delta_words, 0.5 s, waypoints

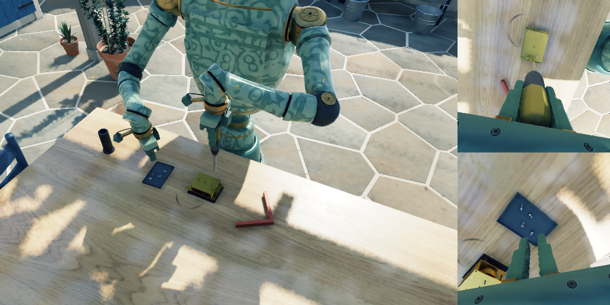R -253 877 812, 7 99 8, -53 -3 85, 13. L -20 704 731, -1 100 1, 41 0 91, 31. Base. Camera 983, 2 72 69, 100 -3 0

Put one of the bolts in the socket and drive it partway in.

R left 2 down 53 away 1 tipnear 1 ccw 16 tipright 2 close 4 L up 1 close 31 B500500500
